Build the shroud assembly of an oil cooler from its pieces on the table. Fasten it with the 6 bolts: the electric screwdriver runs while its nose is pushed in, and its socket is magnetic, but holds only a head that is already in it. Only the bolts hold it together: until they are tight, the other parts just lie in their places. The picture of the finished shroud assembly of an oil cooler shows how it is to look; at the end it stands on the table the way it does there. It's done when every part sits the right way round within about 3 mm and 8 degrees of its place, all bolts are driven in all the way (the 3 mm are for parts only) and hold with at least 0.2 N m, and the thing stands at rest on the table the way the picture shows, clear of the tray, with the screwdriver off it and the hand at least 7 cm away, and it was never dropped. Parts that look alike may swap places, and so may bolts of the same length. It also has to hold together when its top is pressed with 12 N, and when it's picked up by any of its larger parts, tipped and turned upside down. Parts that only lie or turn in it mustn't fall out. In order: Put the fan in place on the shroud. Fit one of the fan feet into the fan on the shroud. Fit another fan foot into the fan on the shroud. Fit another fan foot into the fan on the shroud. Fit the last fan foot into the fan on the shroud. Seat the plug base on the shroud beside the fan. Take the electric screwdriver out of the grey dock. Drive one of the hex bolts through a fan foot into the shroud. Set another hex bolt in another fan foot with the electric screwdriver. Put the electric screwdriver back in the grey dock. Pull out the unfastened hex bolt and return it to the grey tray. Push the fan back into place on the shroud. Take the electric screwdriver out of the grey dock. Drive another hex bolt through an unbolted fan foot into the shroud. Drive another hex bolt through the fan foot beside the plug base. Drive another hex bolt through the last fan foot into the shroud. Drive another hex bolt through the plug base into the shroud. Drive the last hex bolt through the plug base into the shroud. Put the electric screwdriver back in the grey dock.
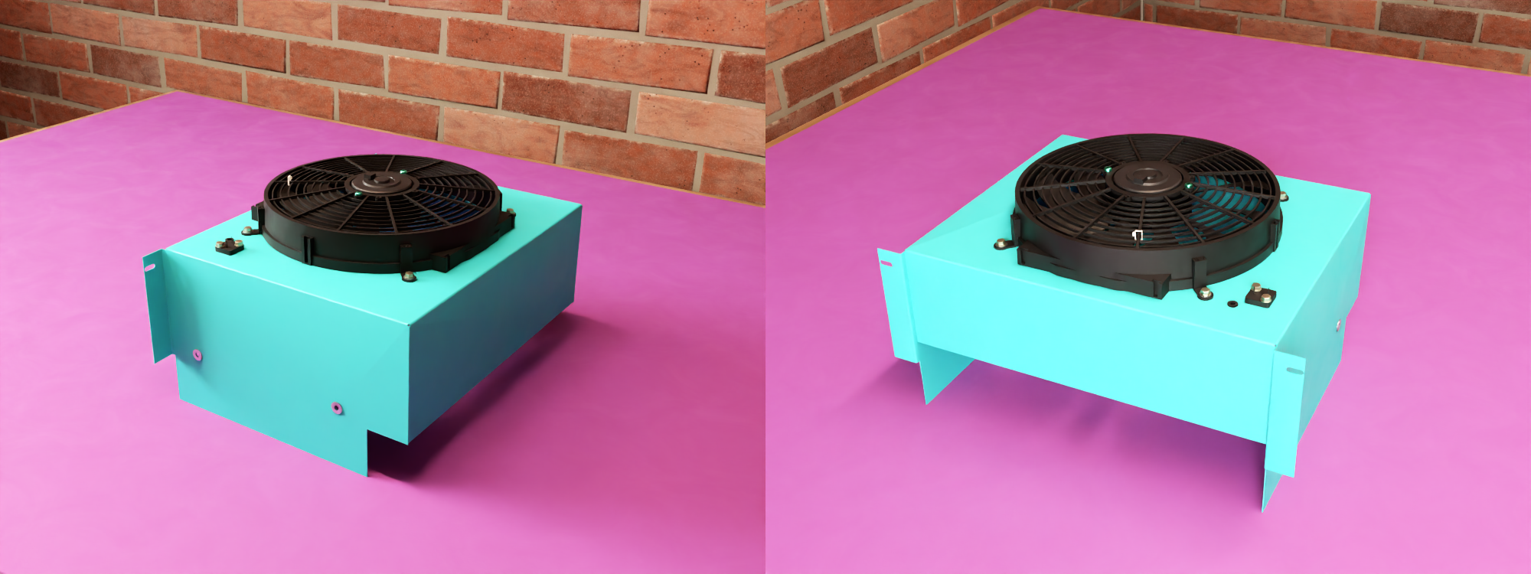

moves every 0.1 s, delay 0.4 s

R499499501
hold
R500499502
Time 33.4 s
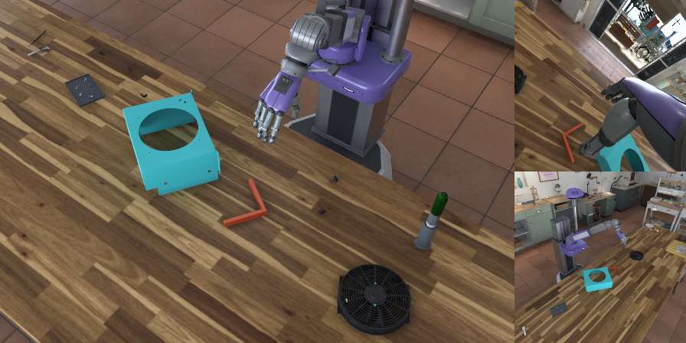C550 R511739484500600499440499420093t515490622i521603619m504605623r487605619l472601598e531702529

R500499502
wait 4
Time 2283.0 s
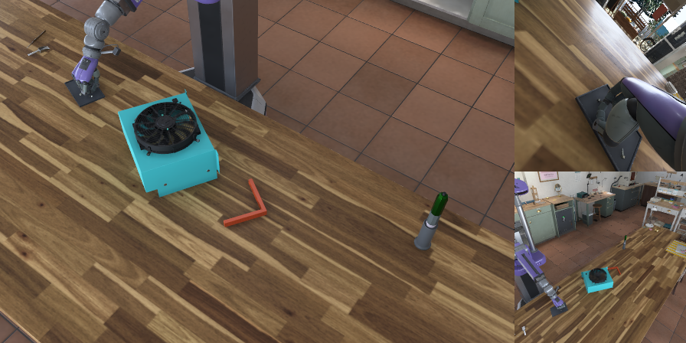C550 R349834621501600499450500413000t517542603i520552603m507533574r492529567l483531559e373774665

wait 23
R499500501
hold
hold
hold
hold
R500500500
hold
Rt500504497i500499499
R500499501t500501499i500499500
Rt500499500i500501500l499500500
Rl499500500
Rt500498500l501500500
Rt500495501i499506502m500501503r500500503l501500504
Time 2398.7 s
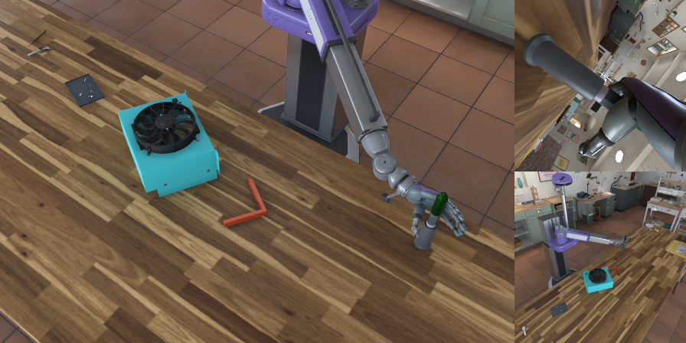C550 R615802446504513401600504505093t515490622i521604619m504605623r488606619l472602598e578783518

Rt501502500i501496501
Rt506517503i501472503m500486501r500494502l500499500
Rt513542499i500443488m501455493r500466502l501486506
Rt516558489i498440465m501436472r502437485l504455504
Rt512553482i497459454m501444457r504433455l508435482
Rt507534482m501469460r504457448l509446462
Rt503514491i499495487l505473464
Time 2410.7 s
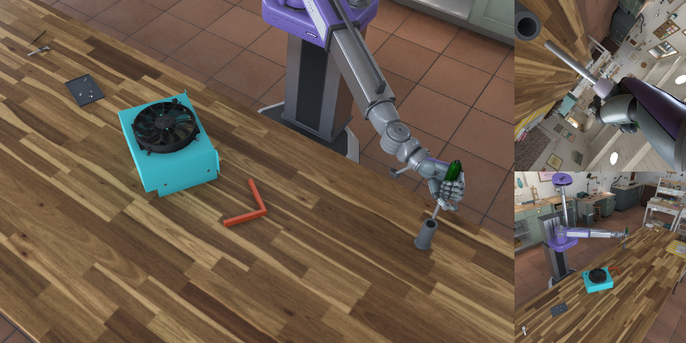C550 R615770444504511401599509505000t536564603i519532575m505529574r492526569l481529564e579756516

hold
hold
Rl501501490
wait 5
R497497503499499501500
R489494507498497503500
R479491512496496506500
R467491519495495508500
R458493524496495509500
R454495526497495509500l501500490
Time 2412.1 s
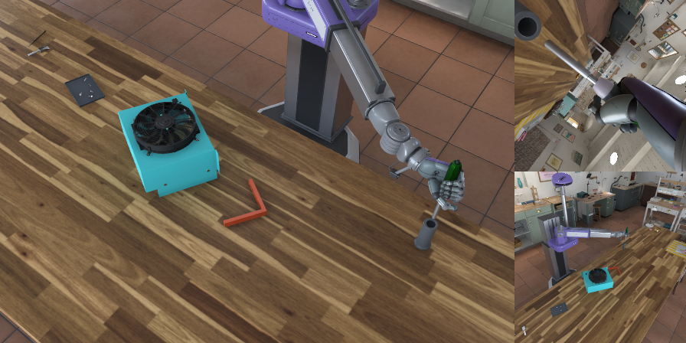C550 R614770444505510401599510506000t536564603i519532575m505529574r492526569l481529564e577755517

R454497526497496508500
R454498526497497507500
R454498527497498507500
R454499526498498507500
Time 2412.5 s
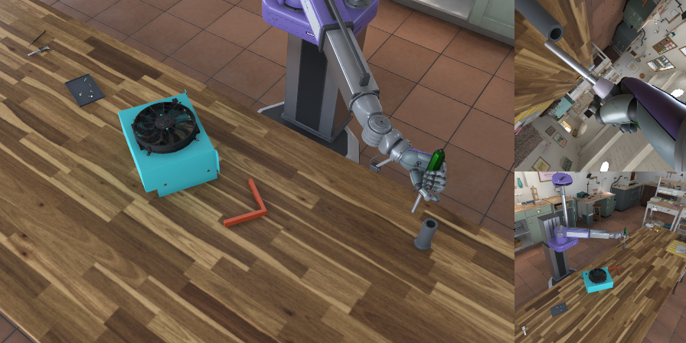C550 R600767452511504401597522512000t536564603i519532575m505529574r492526569l481529564e562753525

R454499526498498507500
R454499526498498507500
R454499527499498507500
R454500527499498507500
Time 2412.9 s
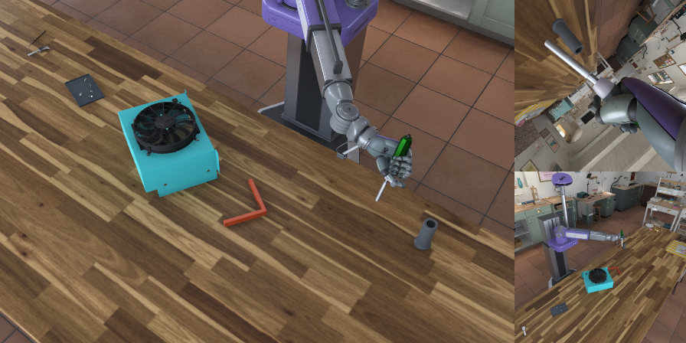C550 R582767464515500401593533515000t536564603i519532575m505529574r492526569l481528564e545751536

R454500527499498507500
R454500527499499507500l501501491
R454500527499499507500
R454501527498498507500
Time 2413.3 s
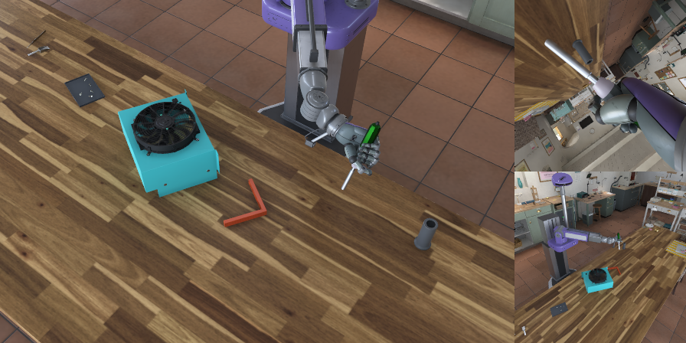C550 R563767475519499402589543517000t536564603i519532575m505529574r492526569l481528564e529750546

R454501526499498507500
R454500526499499507500
R454500526499499507500
R454500526499499506500
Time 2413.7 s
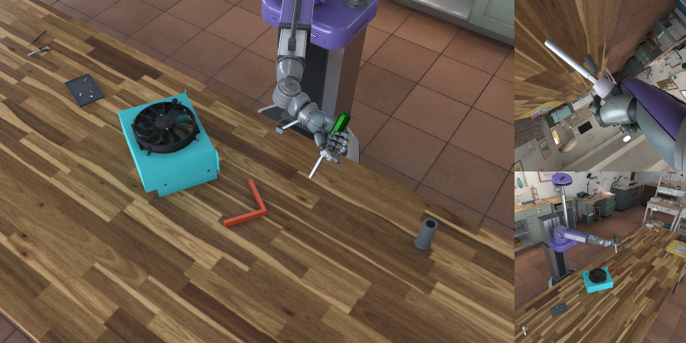C550 R544768486522498402584552517000t536564603i519532575m505529574r492526569l481528564e514749557

R458500524499499506500
R467500519500499505500
R477499513500500504500
R488499507
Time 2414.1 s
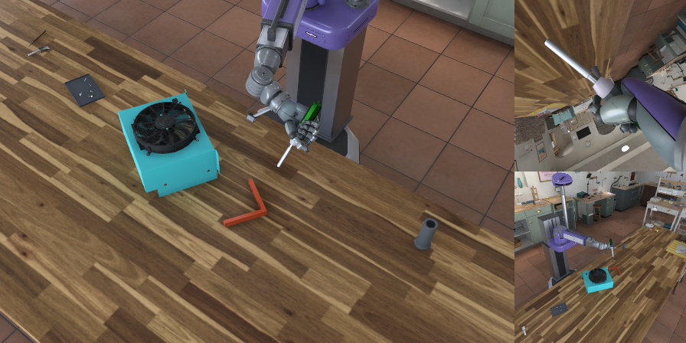C550 R525769497524498403578560518000t536564603i519532575m505529574r492526569l481528564e499748566

hold
R499499501
hold
hold
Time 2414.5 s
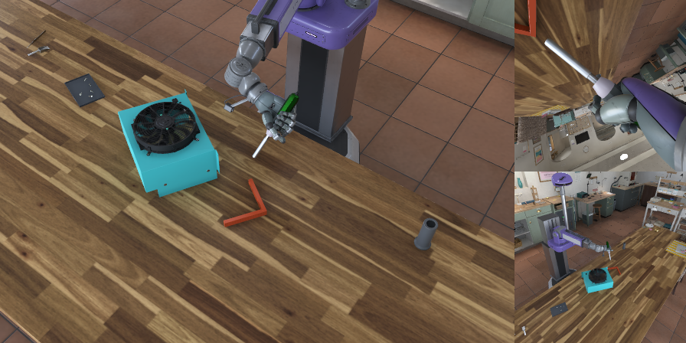C550 R513769504525498403574565518000t536564603i519532575m505529574r492526569l481528564e492747571

hold
R500498501
R501498501 B500499500
R501499500
R501499500 B500498500
R502499499l501501492 B500497500
R502498500 B500496500
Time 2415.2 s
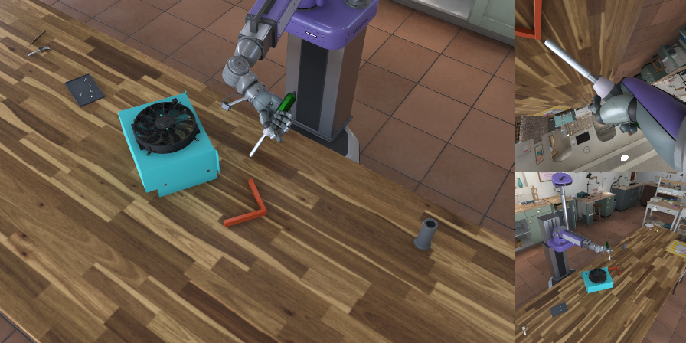C550 R513769504525498403574565518000t536564603i519532575m505529574r492526569l481528564e492747571

R503498499 B500496500
R504498499 B500495500
R504499498 B500495500
R504498498 B500494500
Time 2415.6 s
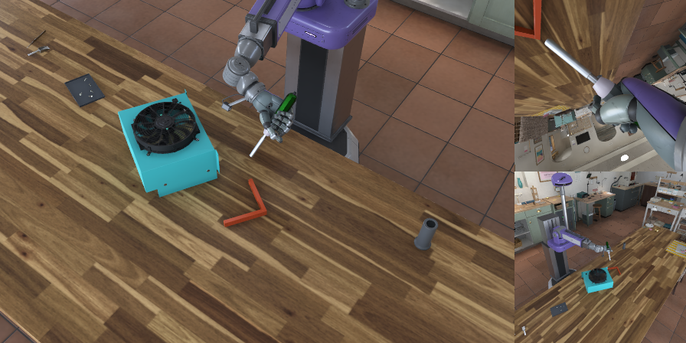C550 R513769504525498403574565518000t536564603i519532575m505529574r492526569l481528564e492747572

R505498497 B500494500
R505498497 B500493500
R506499497 B500492500
R506499497 B500492500
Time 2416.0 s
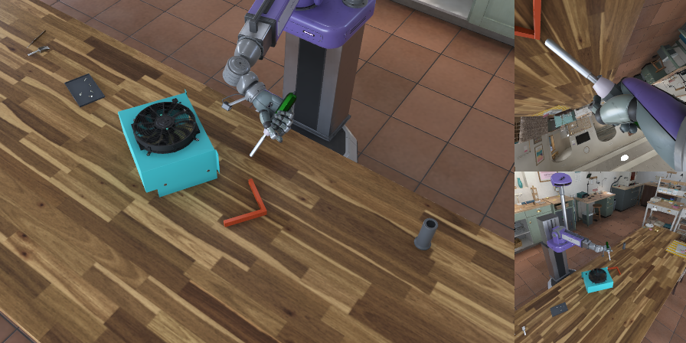C550 R513769504525498403574565518000t536564603i519532575m505529574r492526569l481529564e491747572

R507498497 B500492500
R508498495 B500491500
R507498496 B500490500
R508499496 B500490500
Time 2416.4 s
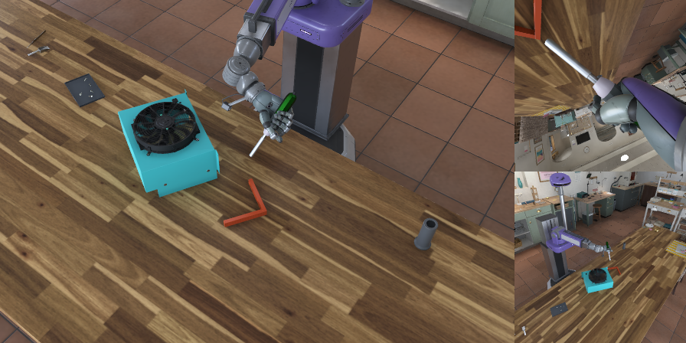C550 R513769504525498403574565518000t536564603i519532575m505529574r492526569l481529564e491747572

R508499495 B500489500
R509499494 B500489500
R509498494 B500489500
R510498494 B500488500
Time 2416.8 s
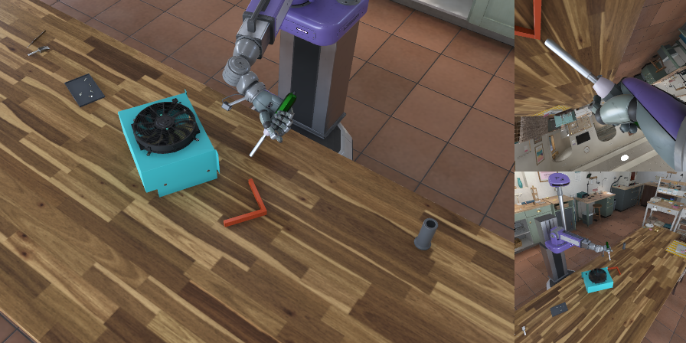C550 R513769504525498403574565518000t536564603i519532575m505529574r492526569l481529564e490747572

R510498494 B500487500
R509498495 B500487500
R511498493 B500487500
R512499493 B500486500
